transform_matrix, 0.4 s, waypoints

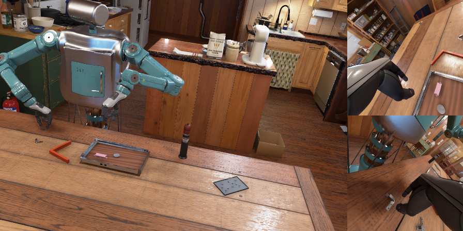R 304 -181 44, 1 0 -100, -22 97 0, 13, tips 15 27 124, 15 66 126, 6 44 74. L 471 256 244, 0 0 -100, -86 51 0, 15, tips 15 -26 125, 15 -68 125, 6 -43 74. Base. Camera 1674 671 911, -89 -9 -44, -16 98 12
right matrix: -0.975 -0.222 0.005 0.304 -0.222 0.975 0.001 -0.181 -0.005 -0.001 -1.000 0.044; gripper: 0.013; thumb: 0.015 0.027 0.124; index: 0.015 0.066 0.126; middle: 0.006 0.044 0.074
left matrix: -0.507 -0.862 -0.002 0.471 -0.862 0.507 0.004 0.256 -0.002 0.004 -1.000 0.244; gripper: 0.015; thumb: 0.015 -0.026 0.125; index: 0.015 -0.068 0.125; middle: 0.006 -0.043 0.074
base: 0.000 0.000 0.000

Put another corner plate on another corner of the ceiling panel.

right matrix: -0.990 -0.142 0.006 0.282 -0.142 0.990 0.000 -0.184 -0.006 -0.001 -1.000 0.021; index: 0.015 0.066 0.125
left matrix: -0.507 -0.862 -0.003 0.471 -0.862 0.507 0.004 0.256 -0.002 0.004 -1.000 0.244; thumb: 0.015 -0.027 0.124; index: 0.015 -0.067 0.125
